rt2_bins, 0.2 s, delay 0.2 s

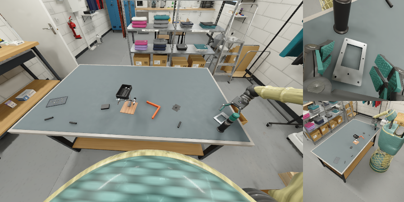R 600 -536 48, -38 59 -71, 84 54 0, 88. Base. Head 3 48. Camera 129 3 679, 67 4 -74, 6 -100 0

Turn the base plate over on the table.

0 125 133 122 128 128 128 65 128 128 128 128 128
